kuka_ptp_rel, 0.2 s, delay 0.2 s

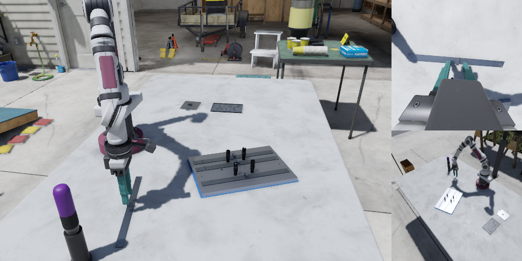R joints 63 36 114 -9 35 96, 164 -328 805, 0 0 -100, -19 98 0, 31. Camera 501 -946 1355, -19 87 -46, 98 20 -3

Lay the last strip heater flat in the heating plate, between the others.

PTP_REL {A1 -0.25, A2 1.37, A3 0.23, A4 0.43, A5 -2.10, A6 0.68}
GRIP(22.6)
